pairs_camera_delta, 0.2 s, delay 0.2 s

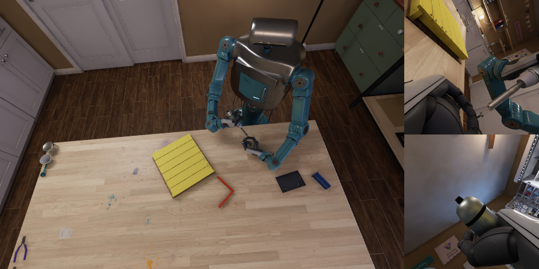R 229 -129 1047, 76 -63 -16, 27 53 -81, 0, tips 35 64 103, 20 37 69, 5 36 68. L 288 12 1165, -16 -95 28, 93 -24 -29, 0, tips 17 -40 106, 19 -52 108, 6 -45 62. Base. Camera 1157, -6 -45 -89

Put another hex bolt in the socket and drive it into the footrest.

R: position x=+0 y=-1 z=+0 rotation rx=-0.2 ry=-0.2 rz=+0.1 thumb thumb_x=-1 thumb_y=+1 thumb_z=-1 index index_x=+2 index_y=+8 index_z=-12 middle middle_x=+0 middle_y=+9 middle_z=-11 | L: position x=+0 y=+0 z=+0 grip=+1 thumb thumb_x=+1 thumb_y=-5 thumb_z=-3 index index_x=+1 index_y=+4 index_z=-2 middle middle_x=+0 middle_y=+0 middle_z=+0
